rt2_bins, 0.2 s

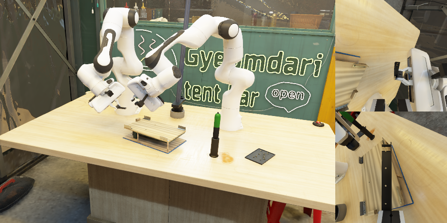R 482 -216 199, -1 75 -66, 70 -47 -54, 1. L 503 -102 249, 0 -78 -63, 27 -61 75, 16. Camera 1814 463 717, -90 -27 -34, -29 96 3

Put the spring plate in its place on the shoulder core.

0 126 140 135 133 137 118 249 128 124 125 127 128 128 204
